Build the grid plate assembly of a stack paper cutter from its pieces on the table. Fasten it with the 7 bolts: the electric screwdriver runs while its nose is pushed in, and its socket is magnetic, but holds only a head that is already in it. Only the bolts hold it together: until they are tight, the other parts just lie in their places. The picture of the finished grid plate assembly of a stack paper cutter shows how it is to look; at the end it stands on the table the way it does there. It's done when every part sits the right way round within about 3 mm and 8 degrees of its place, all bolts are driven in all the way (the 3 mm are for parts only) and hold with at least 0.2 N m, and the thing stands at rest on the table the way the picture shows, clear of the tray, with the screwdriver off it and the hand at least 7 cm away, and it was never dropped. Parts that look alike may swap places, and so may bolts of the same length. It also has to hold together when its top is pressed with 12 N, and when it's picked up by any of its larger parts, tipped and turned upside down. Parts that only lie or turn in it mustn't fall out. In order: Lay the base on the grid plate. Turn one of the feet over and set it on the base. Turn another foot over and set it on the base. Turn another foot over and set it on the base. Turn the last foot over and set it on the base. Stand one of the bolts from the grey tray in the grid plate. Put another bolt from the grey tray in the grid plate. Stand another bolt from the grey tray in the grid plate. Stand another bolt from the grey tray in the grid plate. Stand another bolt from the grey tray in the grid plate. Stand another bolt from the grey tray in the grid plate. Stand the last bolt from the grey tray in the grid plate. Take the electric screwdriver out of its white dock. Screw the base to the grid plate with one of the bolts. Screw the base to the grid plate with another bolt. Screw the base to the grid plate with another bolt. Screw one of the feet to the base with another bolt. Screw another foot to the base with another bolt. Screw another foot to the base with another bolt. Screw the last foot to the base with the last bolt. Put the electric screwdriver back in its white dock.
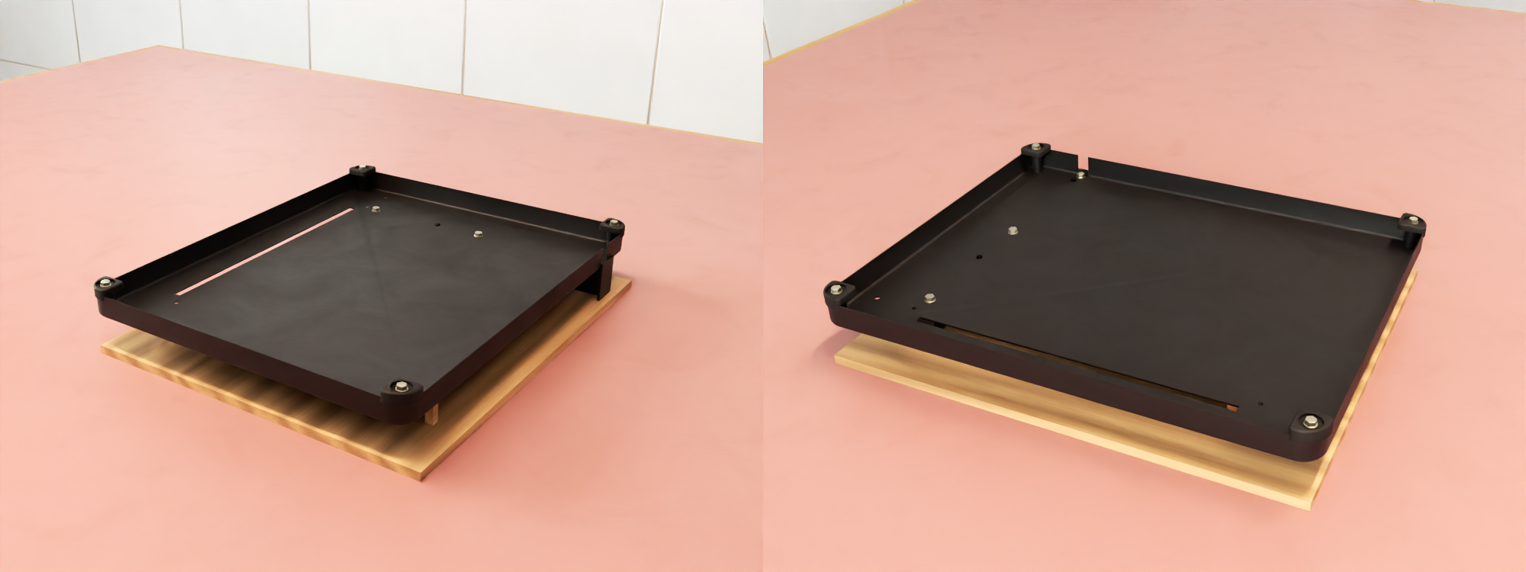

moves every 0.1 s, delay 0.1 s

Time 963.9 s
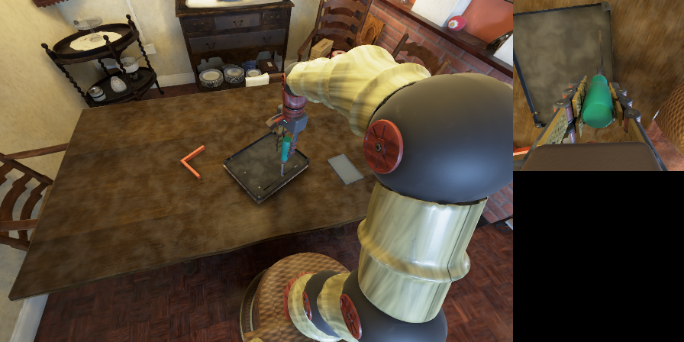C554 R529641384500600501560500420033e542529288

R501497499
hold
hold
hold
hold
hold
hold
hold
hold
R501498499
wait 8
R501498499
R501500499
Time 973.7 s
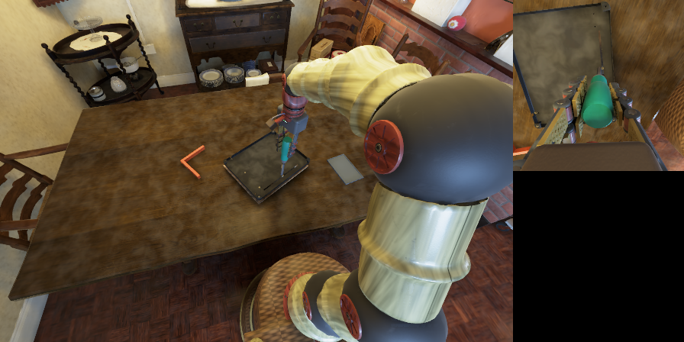C554 R529641384500600501560501420033e542529288

R501494499
R501490499
R503487499
R506484499
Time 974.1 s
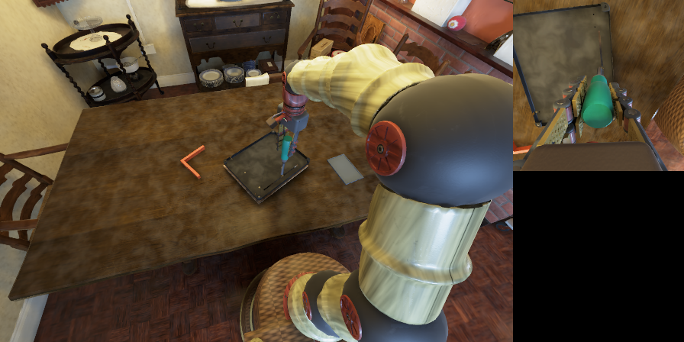C554 R529639384500600501560501420033e542529288

R508485498
R507487497
R506491497
R503494498
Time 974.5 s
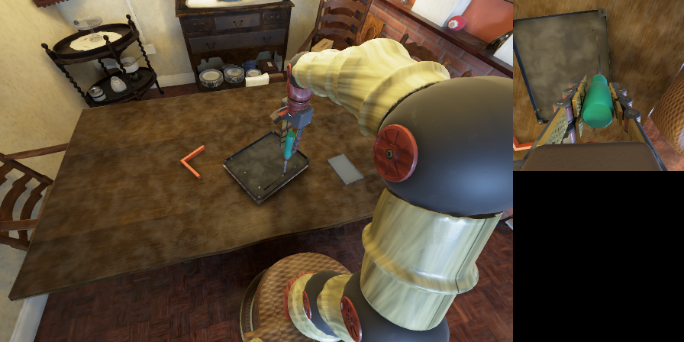C554 R532634384500600501560501420033e543528285

hold
hold
hold
hold
hold
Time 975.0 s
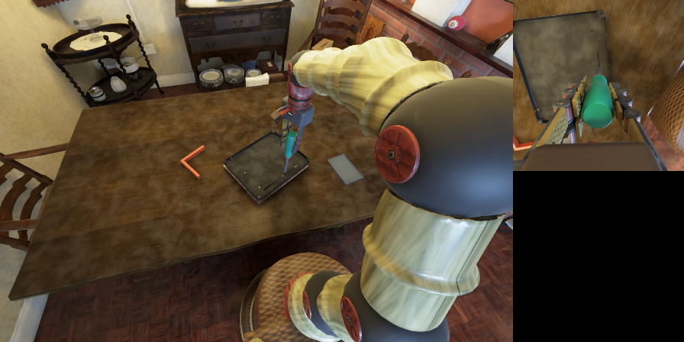C554 R532634383500600501560500420033e543528285

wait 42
R502500498
R502503496
R502508493
R501510492
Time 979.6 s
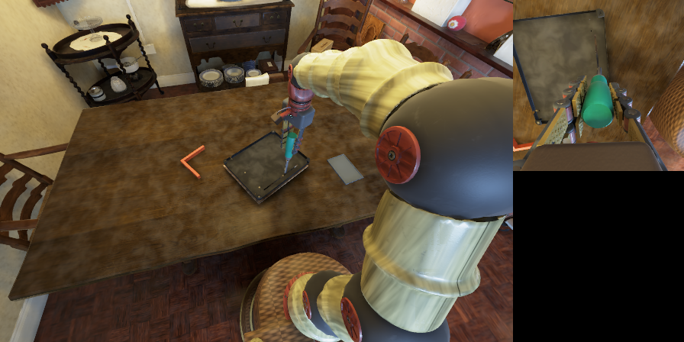C554 R533635383500600501560501420033e543528285

R500510493
R500508495
R500505497
R501502499
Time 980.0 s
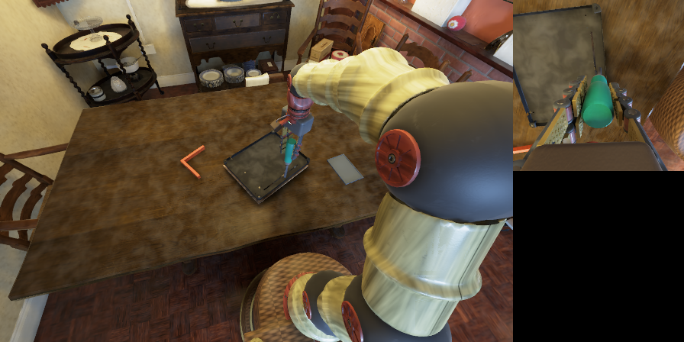C554 R532640380500600501560500420033e543529284

R501501500
R501501500
hold
hold
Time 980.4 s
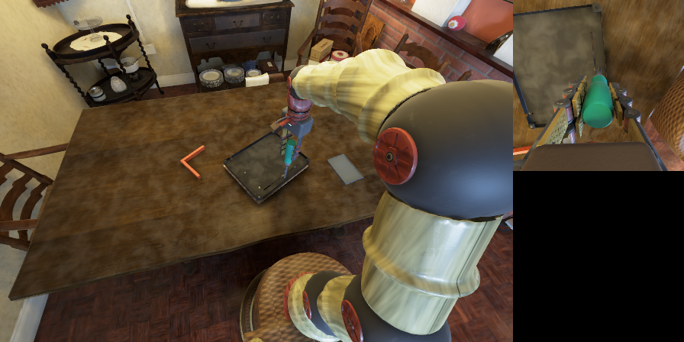C554 R532641381500600501560500420033e543529285

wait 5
R500498499
R500498500
hold
R500499501
hold
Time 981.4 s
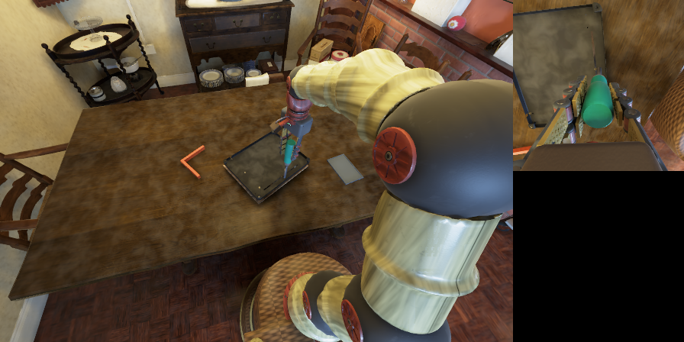C554 R532641381500600501560500420033e543529285

hold
R500499500
hold
hold
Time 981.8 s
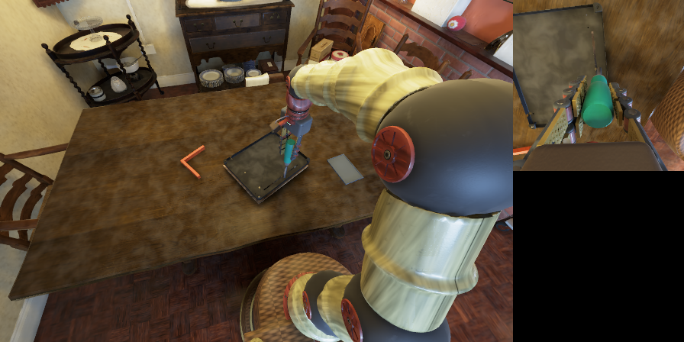C554 R532641381500600501560500420033e543529286

hold
hold
R500499500
R500498500
hold
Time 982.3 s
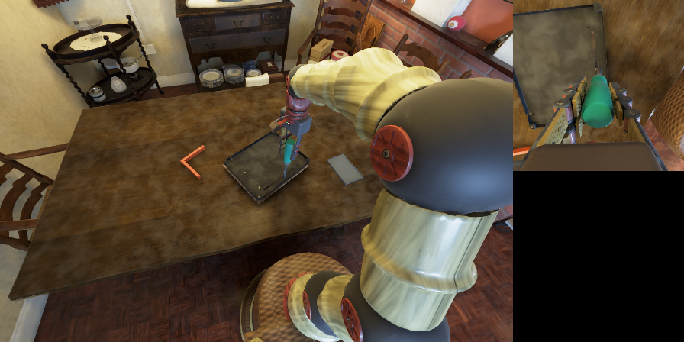C554 R532641382501600500560500420033e543529286

R500497499
hold
R500496499
hold
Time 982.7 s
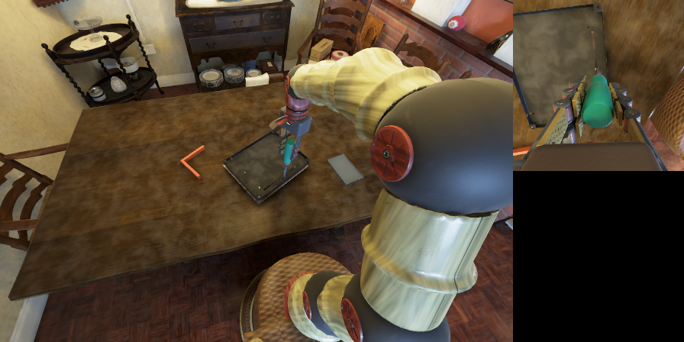C554 R532641381501600500560500420033e543529286

R501495499
R501496498
hold
hold
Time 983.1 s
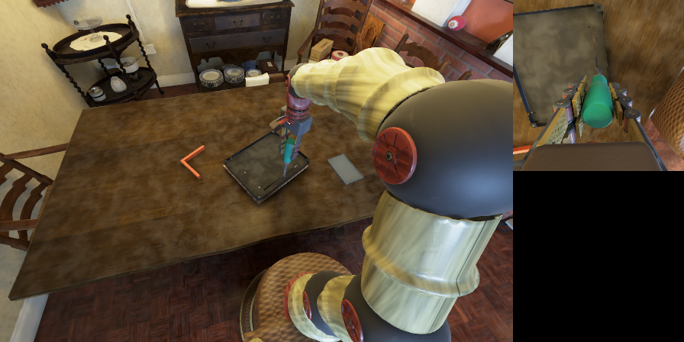C554 R532640381500600501560501420033e543529285

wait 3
R501497499
R501495500
R501492501
R502488502
R502485503
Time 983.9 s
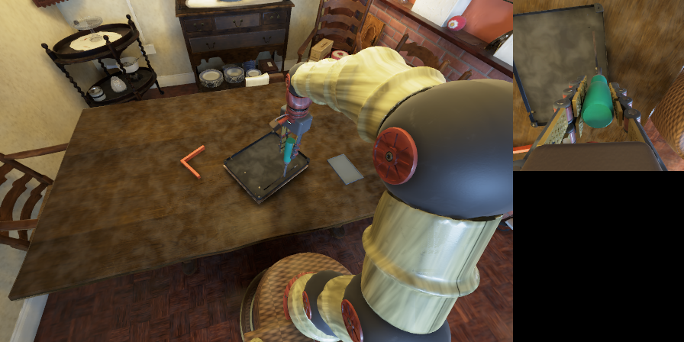C554 R532639382500600501560501420033e543529285

R502485505
R502488506
R501492504
hold
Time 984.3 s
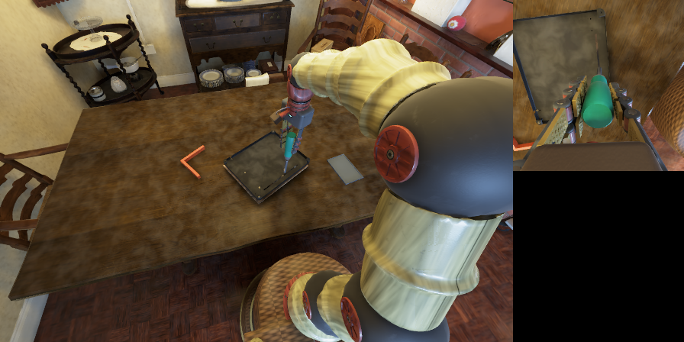C554 R532635383500600501560501420033e543528285

hold
hold
hold
R501498499
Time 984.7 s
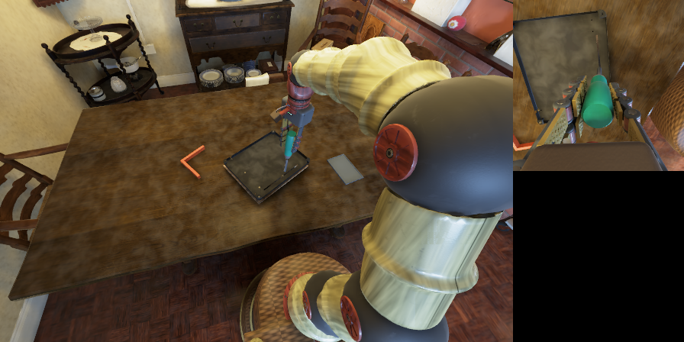C554 R532634384500600501560501420033e543528285

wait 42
R501502497
R501509493
R501515489
R500511491
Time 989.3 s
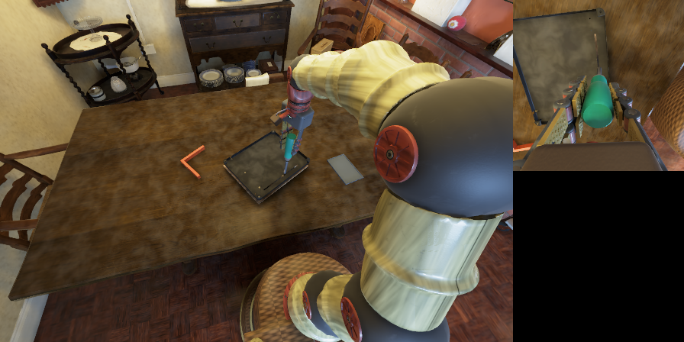C554 R532637382500600501560500420033e543528285

hold
R501498499
hold
hold
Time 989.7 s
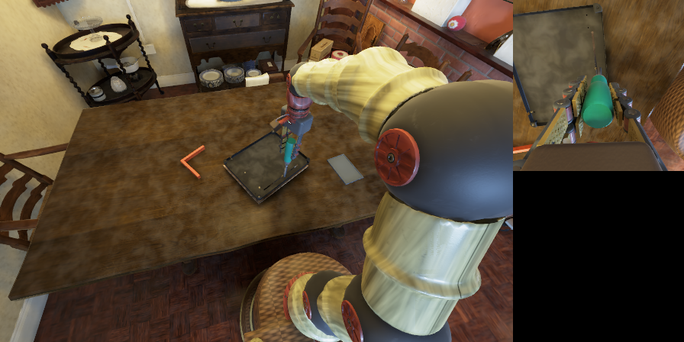C554 R532639381500600501560500420033e543529285

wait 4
R501500499
R501504499
R501504499
R500501499
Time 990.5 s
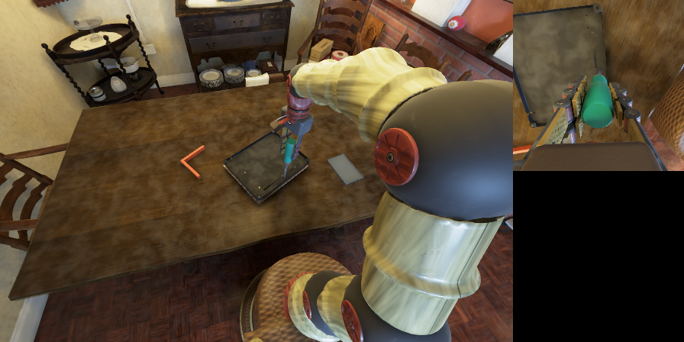C554 R532640381500600501560500420033e543529285

hold
hold
hold
hold
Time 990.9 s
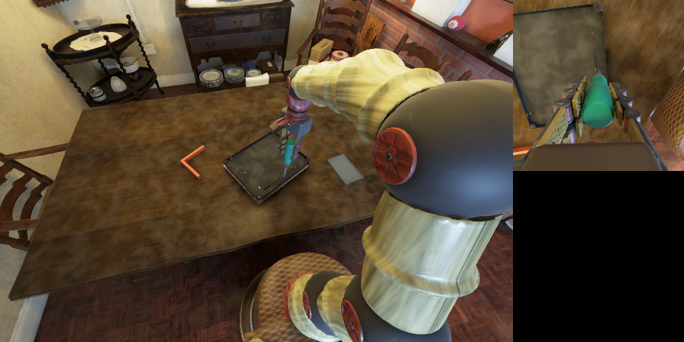C554 R532641381500600501560501420033e543529285

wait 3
R501499500
R500499501
hold
hold
R500499500
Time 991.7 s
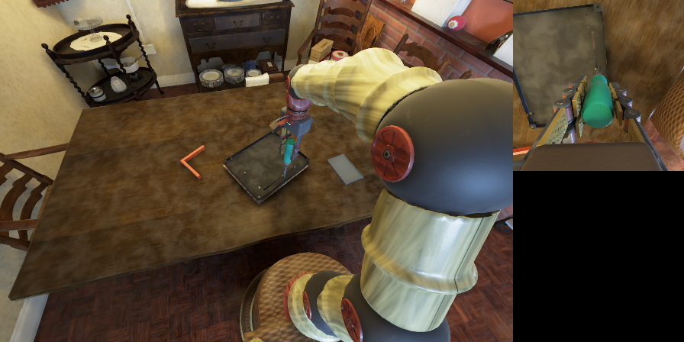C554 R532641381500600500560500420033e543529286

hold
hold
hold
hold
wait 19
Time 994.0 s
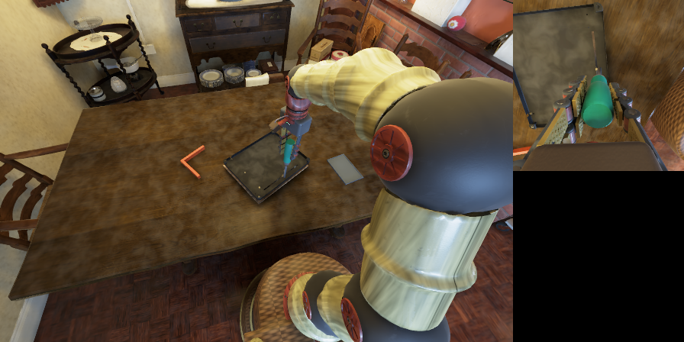C554 R532641382500600500560500420033e543529286

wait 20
R501498499
R502497498
R502496498
hold
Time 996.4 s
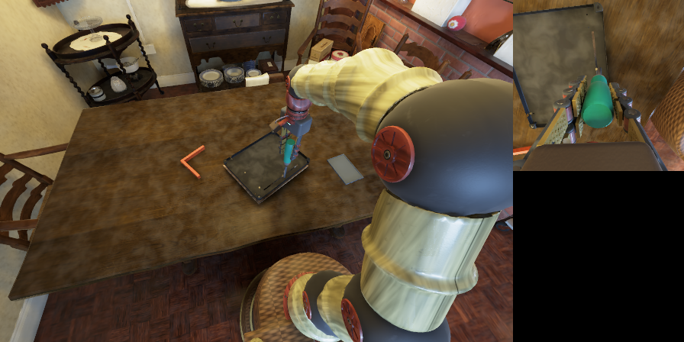C554 R532641381500600501560500420033e543529286

hold
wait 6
R500496499
R500494500
R500493501
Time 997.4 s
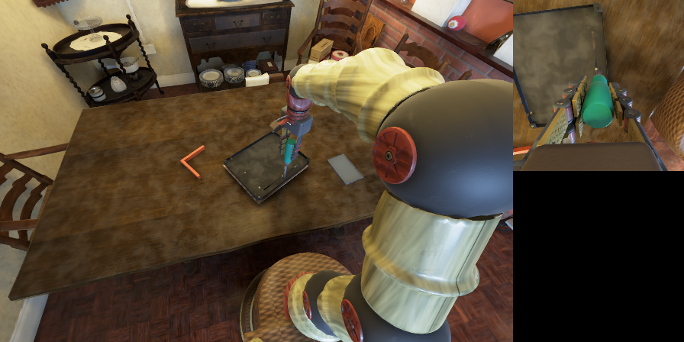C554 R532641381500600501560500420033e543529285

R500495500
hold
hold
hold
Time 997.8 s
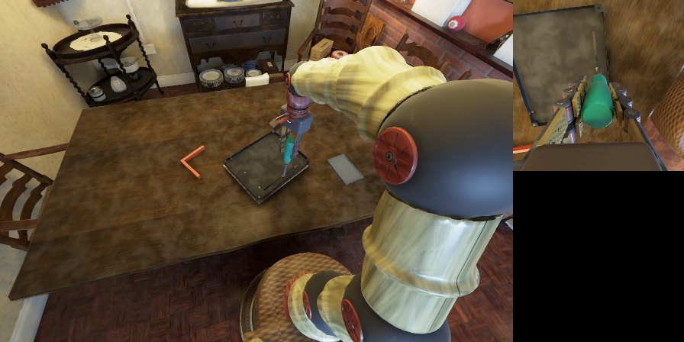C554 R532639381500600501560501420033e543529285

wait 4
R500498501
R496498505
R493499509
R494499507
hold
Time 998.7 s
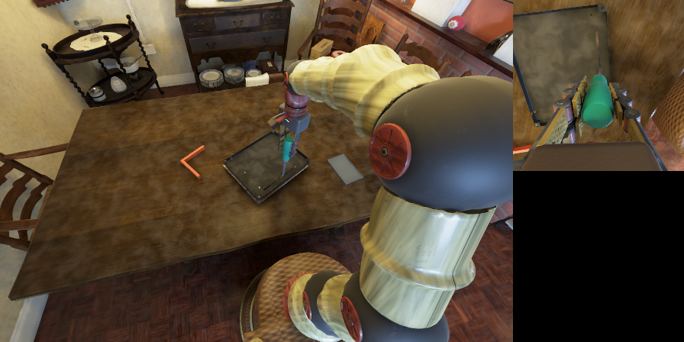C554 R530639384500600501560500420033e542529287

hold
hold
hold
hold
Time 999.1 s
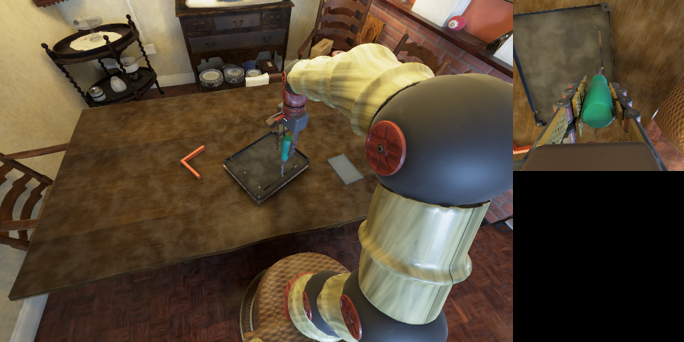C554 R529640384500600501560501420033e542529288

hold
hold
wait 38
R501499499
R500502499
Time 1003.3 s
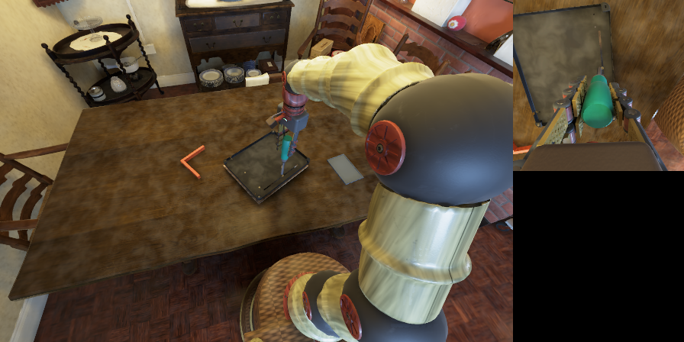C554 R529640384500600501560501420033e542529288

R500503499
hold
R501499500
hold
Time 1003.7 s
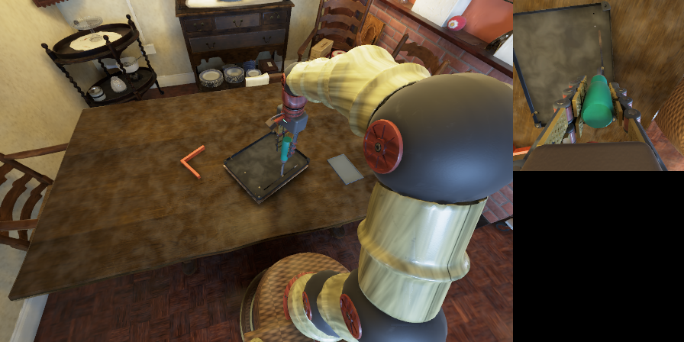C554 R529641384500600501560500420033e542529288

hold
R501498499
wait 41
R501497499
hold
hold
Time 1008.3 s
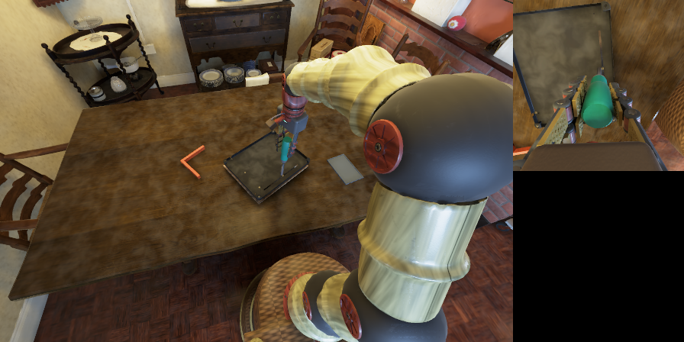C554 R529641384500600501560500420033e542529288

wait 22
R501496500
R500494500
R500494500
hold
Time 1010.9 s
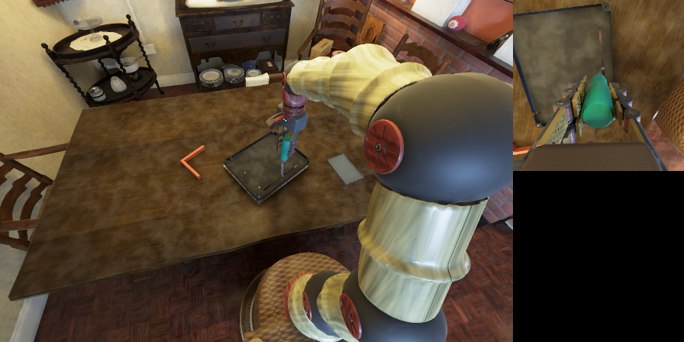C554 R529640384500600501560501420033e542529288

hold
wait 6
R501496499
R501493499
R503489498
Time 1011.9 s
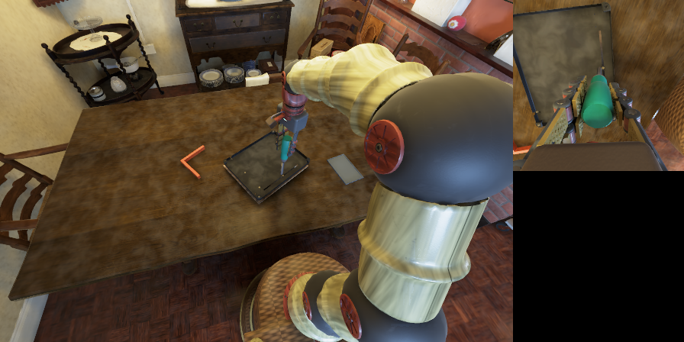C554 R529640384500600501560501420033e542529288

R506486496
R509485496
R510486497
R507490499
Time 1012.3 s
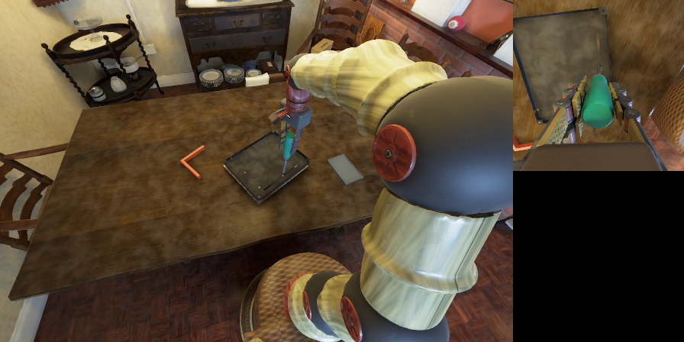C554 R531635384500600501560501420033e543528286

R504494499
hold
hold
hold
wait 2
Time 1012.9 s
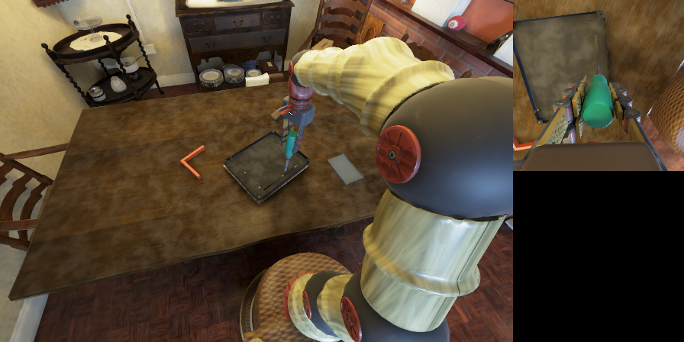C554 R533633383500600501560501420033e543528285

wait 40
R500500499
R497507498
R494514497500499500500
R495513497
R498505498
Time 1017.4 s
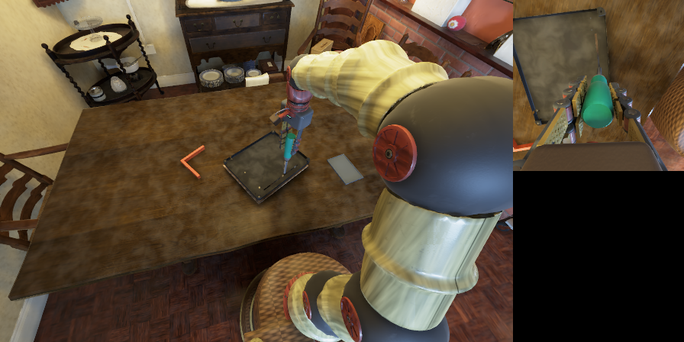C554 R531637383500600501560500420033e543529286

hold
hold
hold
hold
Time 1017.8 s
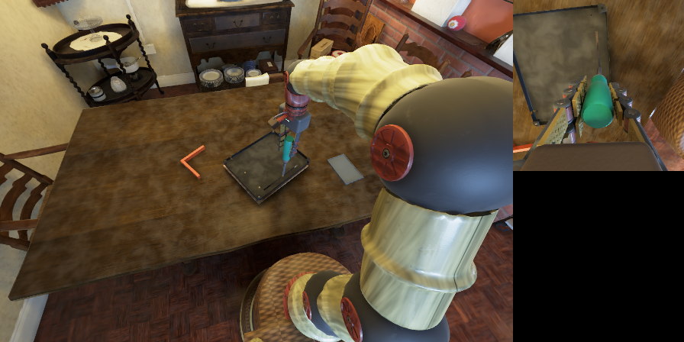C554 R531639383500600501561501420033e543529286

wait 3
R500500499
R500504499
R501505499
hold
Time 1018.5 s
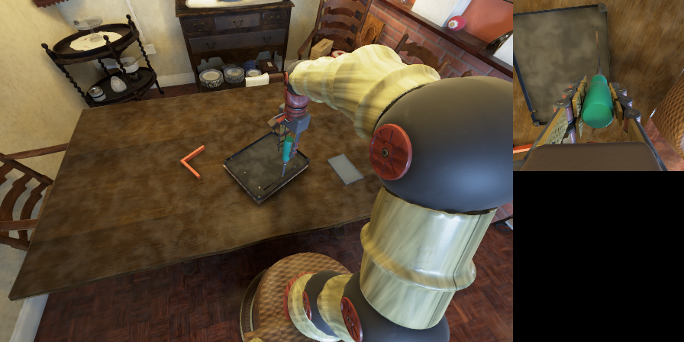C554 R530640383500600501561500420033e542529287

R501499499
hold
hold
hold
hold
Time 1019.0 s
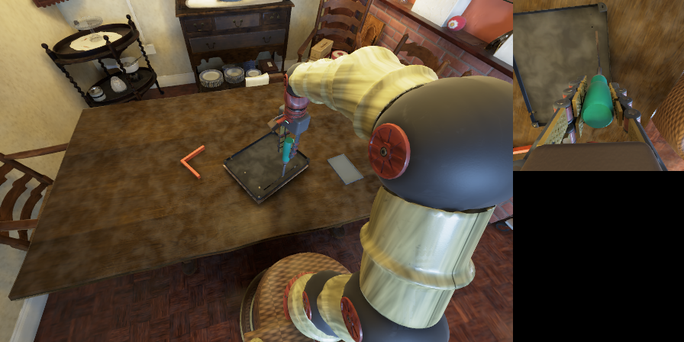C554 R530640383500600501561500420033e542529287

hold
hold
hold
hold
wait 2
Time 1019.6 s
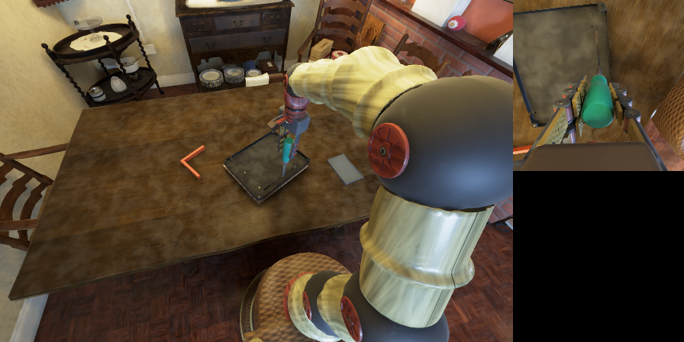C554 R530641383500600501561500420033e542529287

hold
hold
hold
hold
hold
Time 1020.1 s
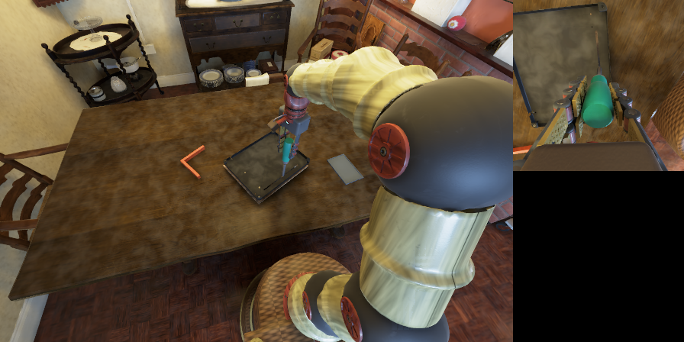C554 R531641383500600501561500420033e542529287

hold
hold
hold
hold
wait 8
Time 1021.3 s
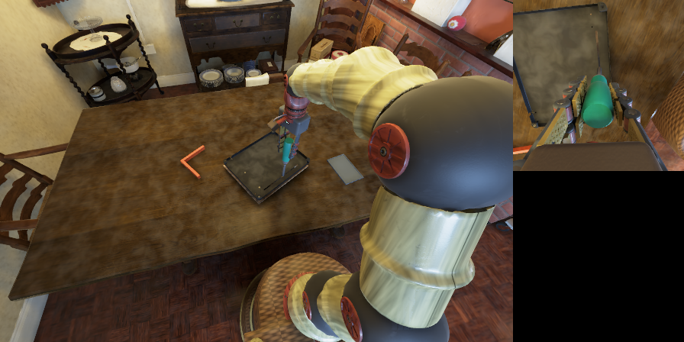C554 R531641383500600501561500420033e542529287

hold
hold
hold
hold
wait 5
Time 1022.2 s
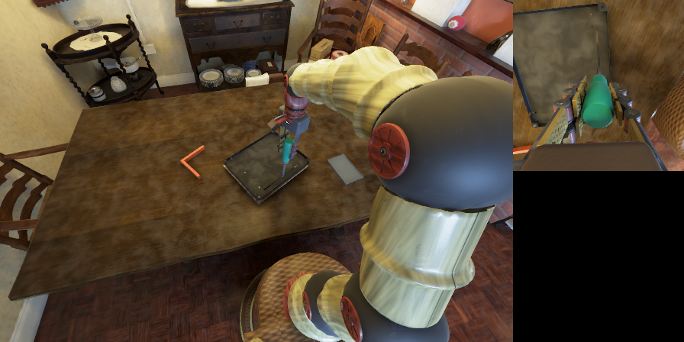C554 R531641383500600501561500420033e542529287

hold
hold
hold
hold
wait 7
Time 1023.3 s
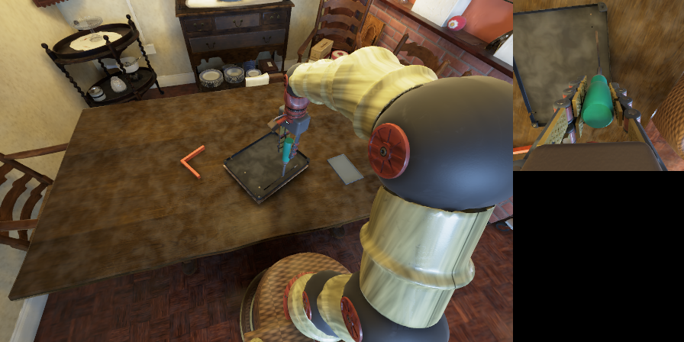C554 R531641383500600501561500420033e542529287

hold
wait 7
R501497499
R501495499500503500500
R501492499500508500500
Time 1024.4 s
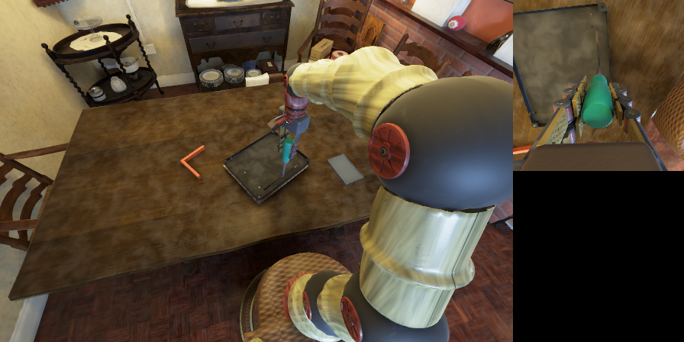C554 R531641383500600501561500420033e542529287

R501491499500509500500
R501494499500506500500
hold
hold
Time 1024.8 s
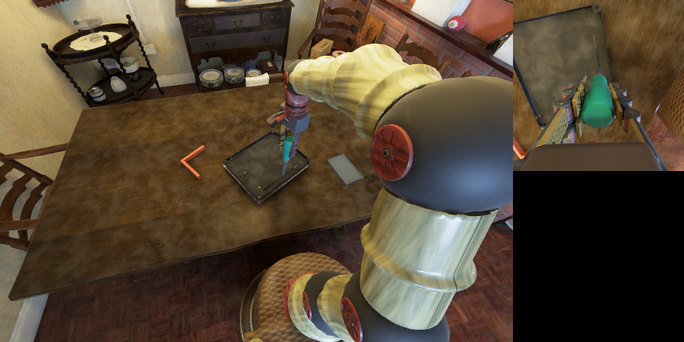C554 R531639383500600501553500415033e543529286

hold
hold
hold
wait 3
R500499499
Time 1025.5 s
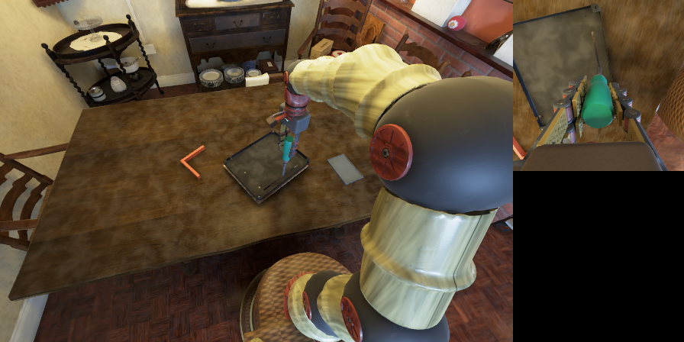C554 R531639383500600501552500415033e542529286

R500502499
R501504499
R501503500
hold
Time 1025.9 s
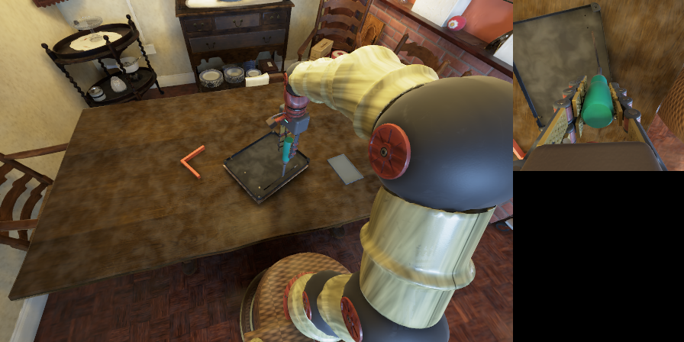C554 R530640383500600500552500415033e542529287

hold
hold
R501497499
hold
hold
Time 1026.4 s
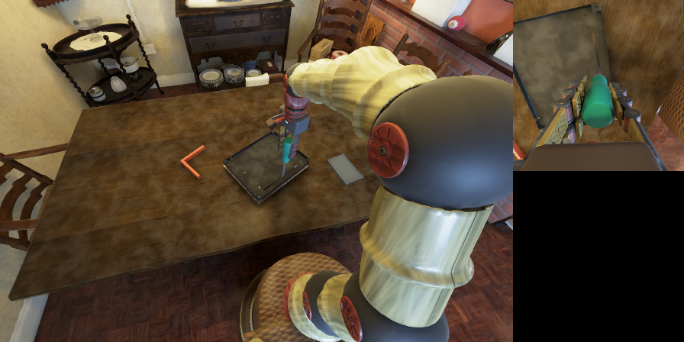C554 R530641383500600501552500415033e542529287

hold
hold
hold
hold
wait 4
